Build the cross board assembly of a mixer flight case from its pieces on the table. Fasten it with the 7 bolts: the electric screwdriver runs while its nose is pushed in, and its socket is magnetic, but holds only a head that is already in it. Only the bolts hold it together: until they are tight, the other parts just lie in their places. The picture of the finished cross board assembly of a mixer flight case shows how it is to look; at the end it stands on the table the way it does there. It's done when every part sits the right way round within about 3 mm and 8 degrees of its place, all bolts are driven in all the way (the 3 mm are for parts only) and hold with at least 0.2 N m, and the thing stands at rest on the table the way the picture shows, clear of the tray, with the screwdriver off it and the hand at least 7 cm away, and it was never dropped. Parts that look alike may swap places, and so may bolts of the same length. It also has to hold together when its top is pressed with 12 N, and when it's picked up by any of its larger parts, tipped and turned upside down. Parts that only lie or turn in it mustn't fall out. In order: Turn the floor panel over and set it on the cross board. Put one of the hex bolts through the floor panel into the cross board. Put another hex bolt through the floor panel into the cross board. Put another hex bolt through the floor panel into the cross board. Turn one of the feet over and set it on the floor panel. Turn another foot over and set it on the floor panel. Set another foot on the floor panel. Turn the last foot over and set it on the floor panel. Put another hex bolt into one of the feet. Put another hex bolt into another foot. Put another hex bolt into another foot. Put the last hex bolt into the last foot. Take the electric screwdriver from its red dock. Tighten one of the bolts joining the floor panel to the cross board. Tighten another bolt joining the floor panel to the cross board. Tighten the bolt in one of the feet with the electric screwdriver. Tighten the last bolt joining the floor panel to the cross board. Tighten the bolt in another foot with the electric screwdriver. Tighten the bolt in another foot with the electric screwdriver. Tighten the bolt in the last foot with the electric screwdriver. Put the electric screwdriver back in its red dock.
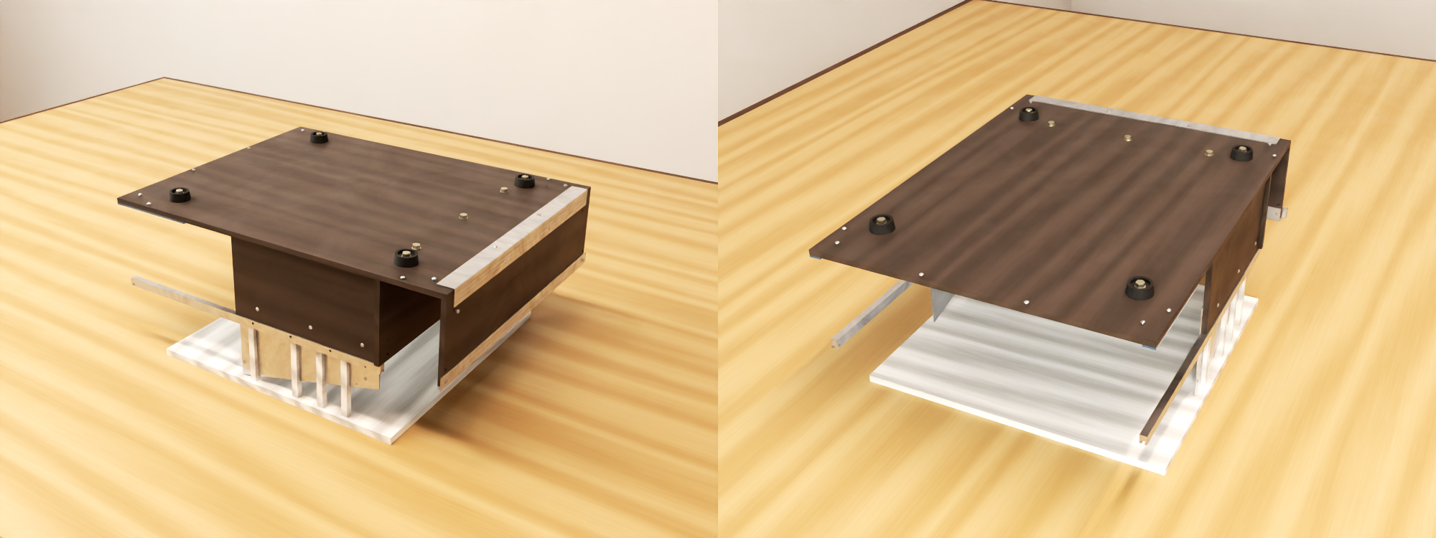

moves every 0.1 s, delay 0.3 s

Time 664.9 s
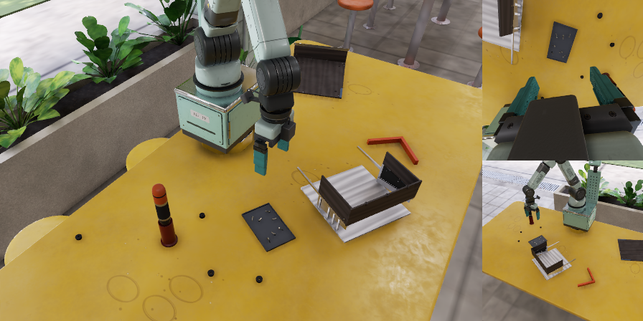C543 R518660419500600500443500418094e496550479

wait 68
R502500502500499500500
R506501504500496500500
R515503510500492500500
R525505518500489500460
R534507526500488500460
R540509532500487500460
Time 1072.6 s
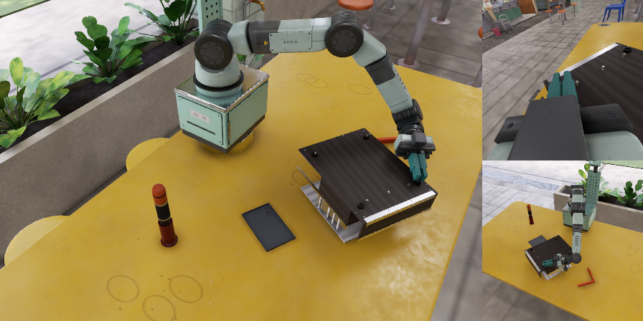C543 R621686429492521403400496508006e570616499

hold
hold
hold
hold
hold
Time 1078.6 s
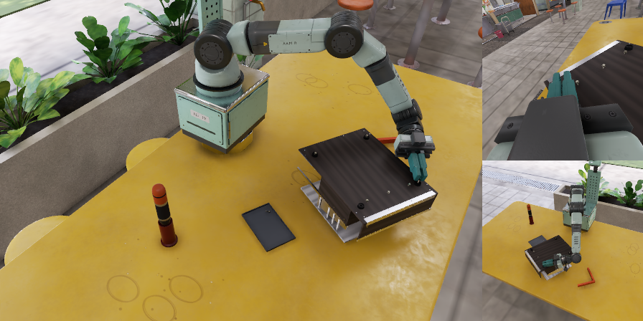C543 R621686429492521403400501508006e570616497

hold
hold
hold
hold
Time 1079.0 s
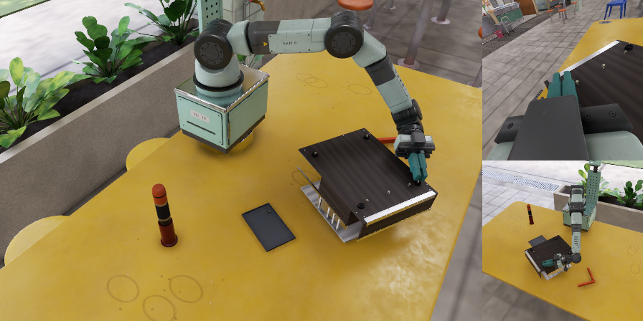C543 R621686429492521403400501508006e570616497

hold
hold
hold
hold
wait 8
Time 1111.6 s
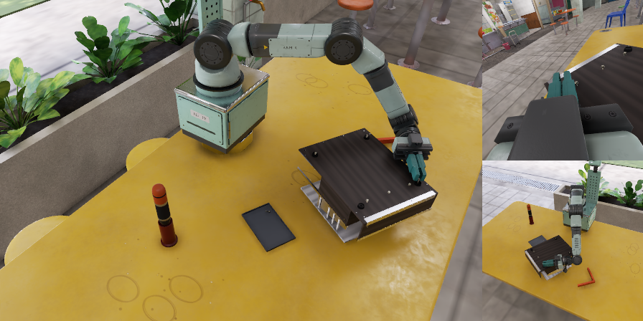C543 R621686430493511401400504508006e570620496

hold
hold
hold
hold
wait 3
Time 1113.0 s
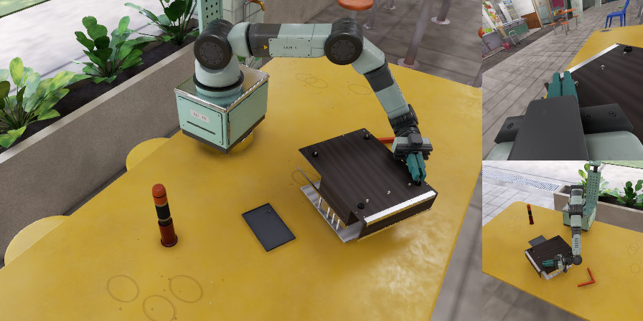C543 R621686430493511401400504508006e570620496

hold
hold
hold
hold
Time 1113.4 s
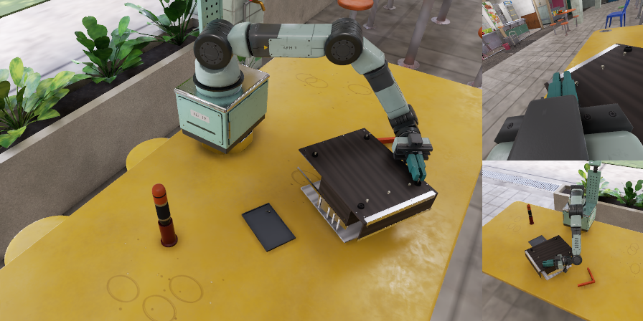C543 R621686430493511401400504508006e570620496

hold
hold
hold
hold
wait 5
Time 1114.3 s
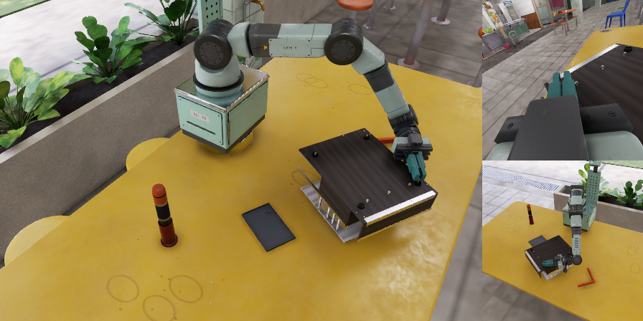C543 R621686430493511401400504508006e570620496

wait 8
R500500500500500500500
R500498500
hold
R500499501501500500500
R500500501502500500500
R500500501
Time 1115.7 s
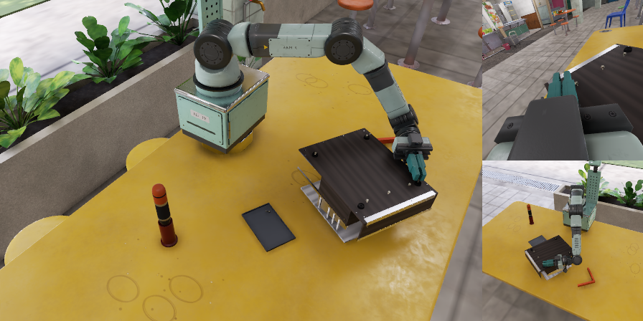C543 R621686430493511401400504508006e570620496

hold
R500501501
R500502500
R500502500
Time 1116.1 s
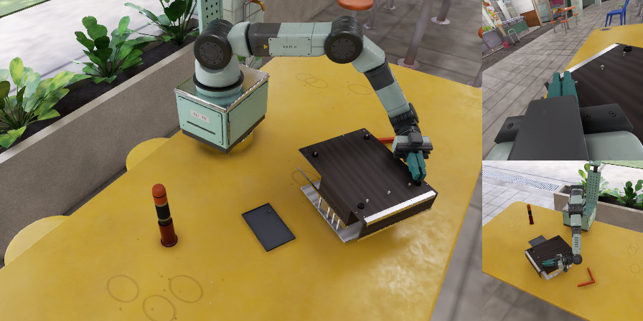C543 R621686430493513401400504508006e570619496

hold
hold
hold
hold
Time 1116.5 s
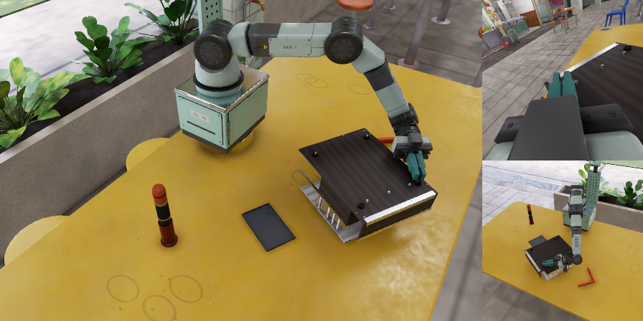C543 R621686430493513401400504508006e570619496

hold
hold
hold
hold
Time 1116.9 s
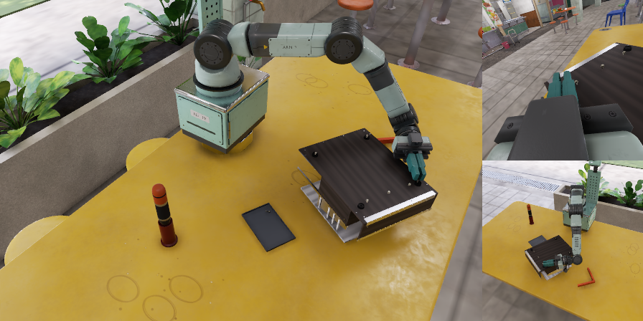C543 R621686430493513401400504508006e570619496

hold
hold
hold
hold
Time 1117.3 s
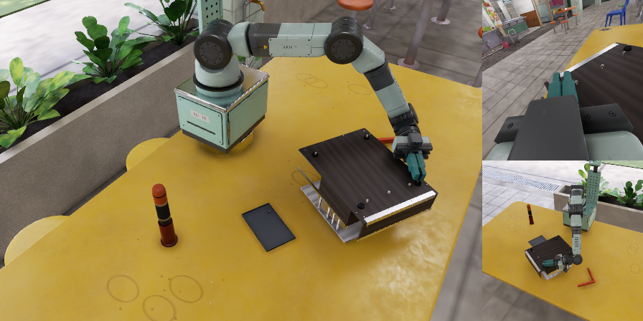C543 R621686430493513401400504508006e570619496

hold
hold
hold
hold
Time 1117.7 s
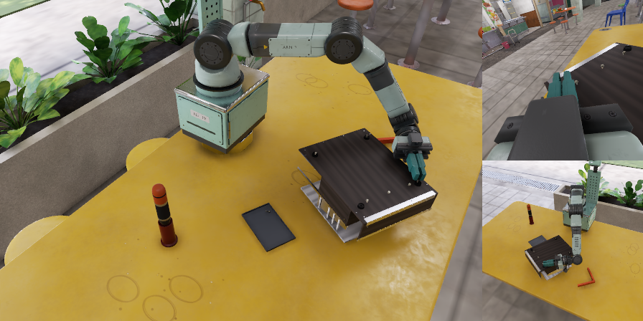C543 R621686430493513401400504508006e570619496

hold
hold
hold
hold
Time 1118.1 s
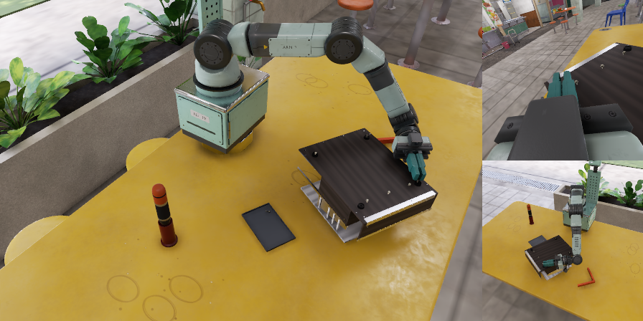C543 R621686430493513401400504508006e570619496

hold
hold
R500502500
hold
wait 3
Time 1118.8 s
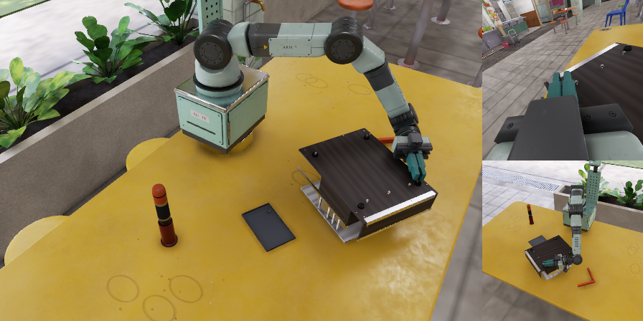C543 R621686430493512401400504508006e570619496

hold
hold
hold
hold
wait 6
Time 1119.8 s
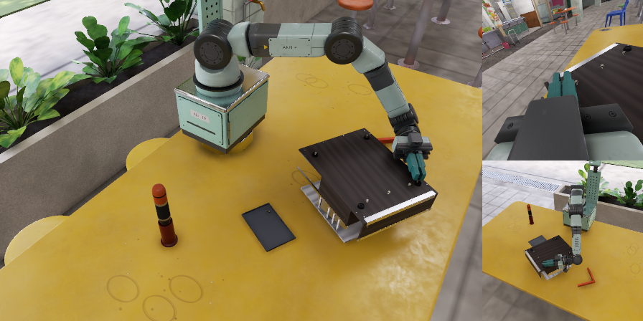C543 R621686430493512401400504508006e570620496

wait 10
R500500500
R500498500500500500500
R500498499500500499500
R501499499501500498500
R501500499501500498500
R500499500501500498500
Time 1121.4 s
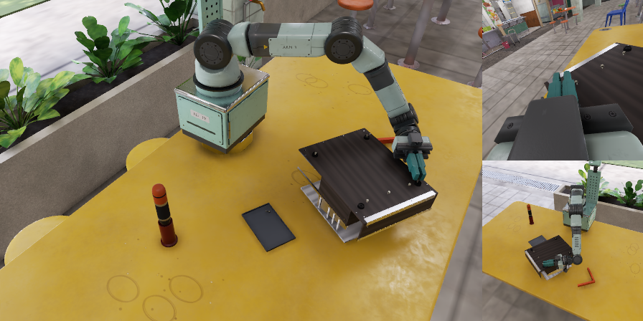C543 R621686430493513401400504508006e570619496

R500500500
R500501500
R500503500
R500502500
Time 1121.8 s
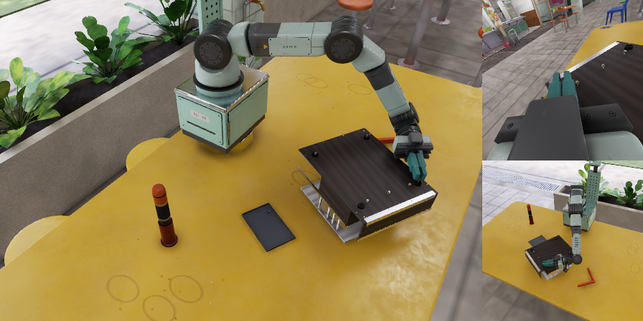C543 R621686430493514401401507508006e570618495

hold
hold
hold
hold
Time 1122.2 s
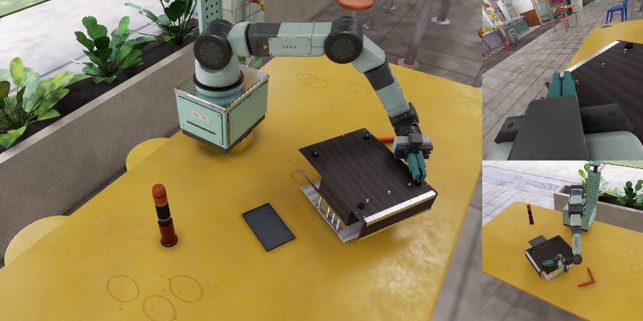C543 R621686430493514401401507508006e570619495

hold
hold
hold
hold
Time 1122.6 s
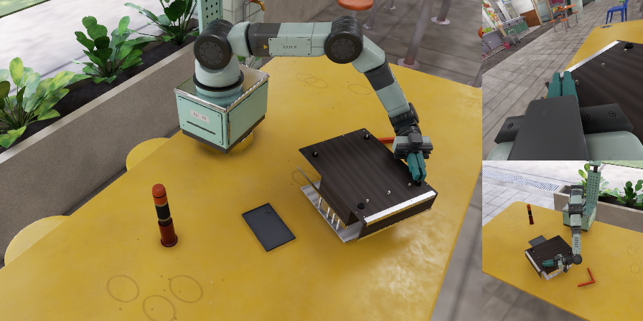C543 R621686430493514401401507508006e570619495

hold
hold
hold
hold
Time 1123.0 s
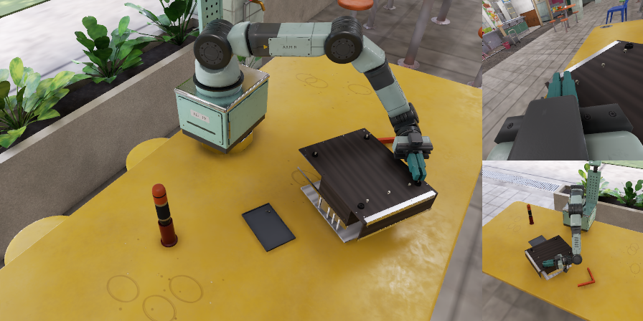C543 R621686430493514401401507508006e570619495

hold
hold
hold
hold
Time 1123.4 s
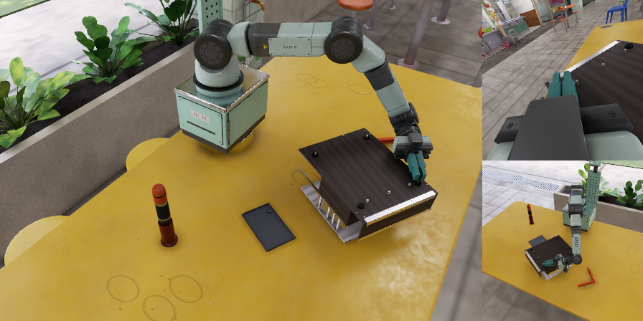C543 R621686430493514401401507508006e570619495

hold
hold
hold
hold
hold
hold
R500502500
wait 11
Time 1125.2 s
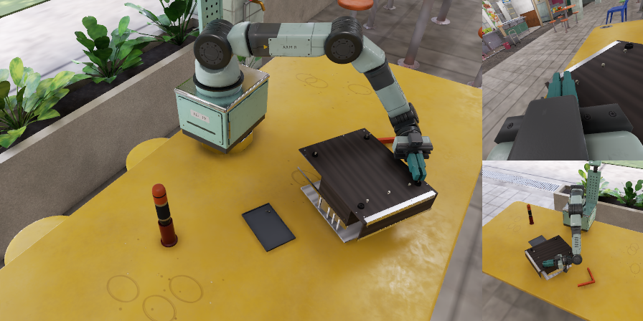C543 R621686430493514401401507508006e570619496

hold
hold
hold
hold
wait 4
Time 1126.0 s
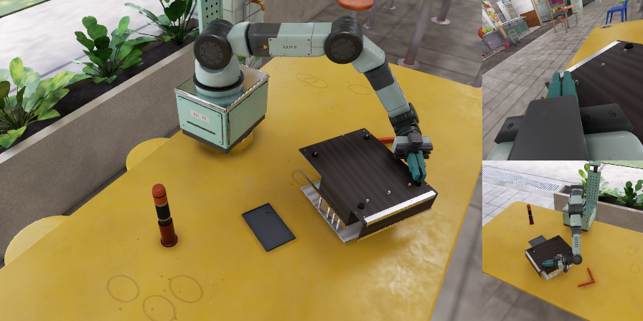C543 R621686430493514401401507508006e570619496

hold
hold
hold
hold
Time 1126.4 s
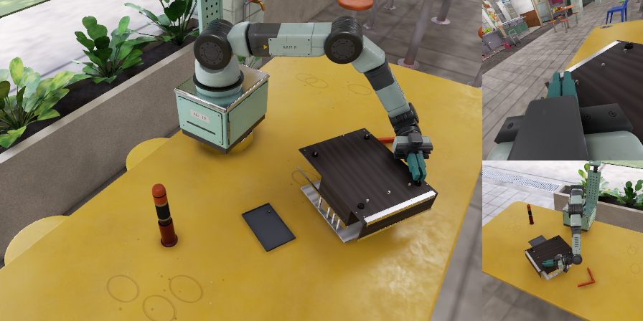C543 R621686430493514401401507508006e570619496

hold
hold
hold
hold
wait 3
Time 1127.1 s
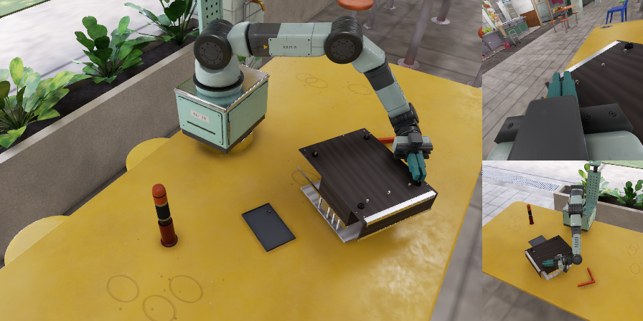C543 R621686430493514401401507508006e570619496

hold
hold
hold
hold
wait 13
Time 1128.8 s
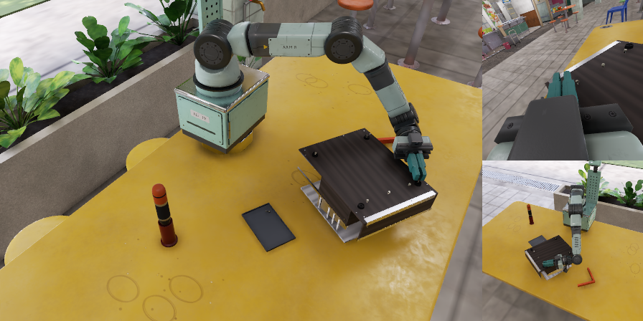C543 R621686430493514401401507508006e570619496

hold
hold
hold
hold
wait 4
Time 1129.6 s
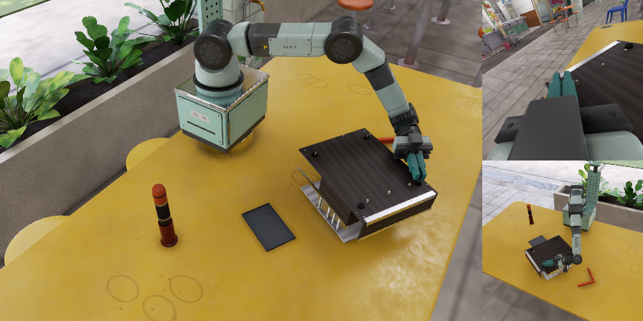C543 R621686430493514401401507508006e570619496

hold
hold
hold
hold
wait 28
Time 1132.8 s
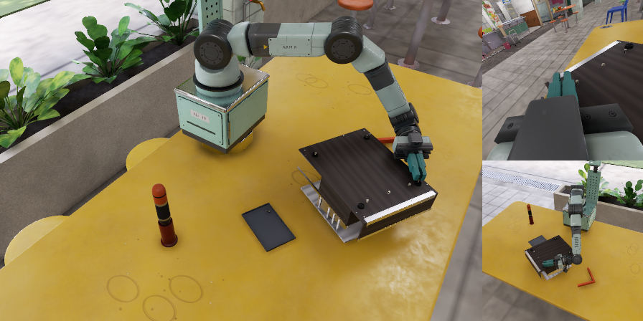C543 R621686430493514401401507508006e570619496

hold
hold
hold
hold
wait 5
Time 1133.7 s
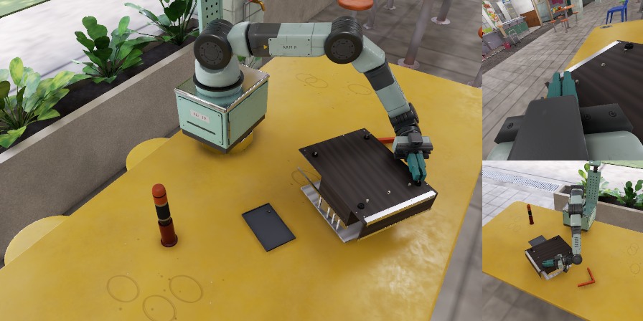C543 R621686430493514401401507508006e570619496

R500501500
R500499500500500500500
R500498500
R500498499499500501500
hold
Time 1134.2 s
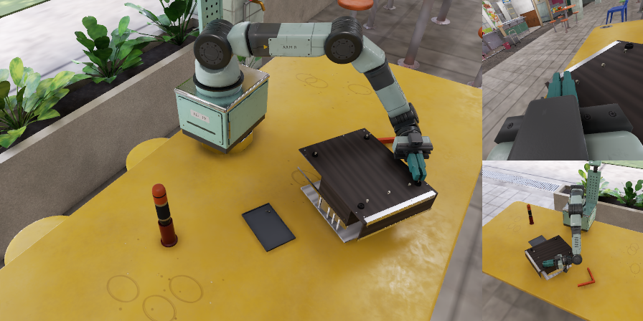C543 R621686430493514401401507508006e570619496

R500499499498500501500
R500499499498500501500
hold
R500500500500500501500
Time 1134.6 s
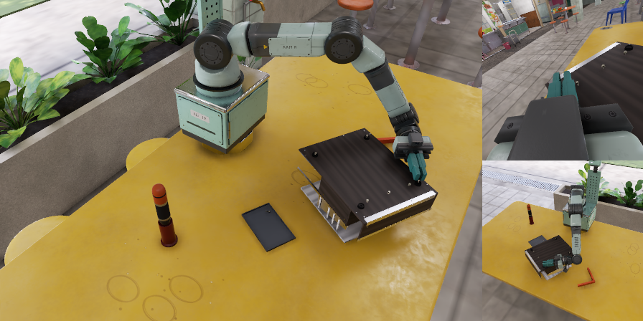C543 R621686430493513401401506508006e570619496

hold
hold
hold
hold
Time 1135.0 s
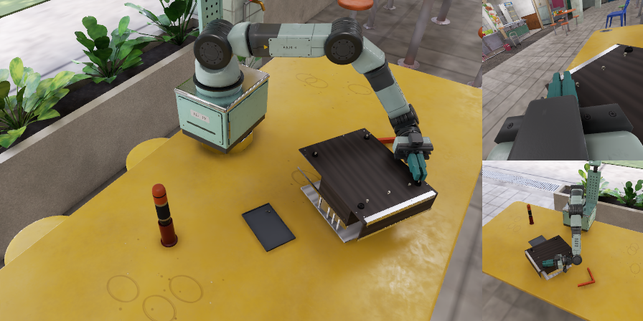C543 R621686429493511401400505508006e570620496

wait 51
R500501500
R500501500499500499500
hold
hold
R500501500
hold
